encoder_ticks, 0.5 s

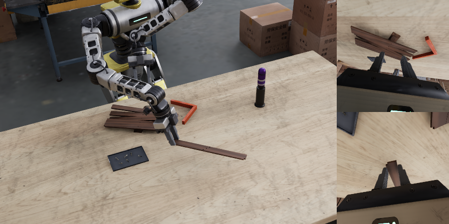R joints 77 27 -78 50 81 -70 -10, 646 -220 72, 26 16 -95, -52 85 0, 28. L joints 113 -12 -109 123 61 -69 -64, 282 -123 130, 50 -29 -82, 50 87 0, 46. Torso joints 351. Base. Camera 1706 -931 1139, -68 44 -59, 59 81 -7
2929,2359,1156,2614,2970,1255,1930,28,3338,1912,803,3444,2737,1268,1319,46,351,0,0,2048

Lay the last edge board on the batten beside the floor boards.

2919,2396,1223,2674,3085,1146,2001,15,3336,1918,803,3447,2737,1270,1320,46,351,0,0,2048
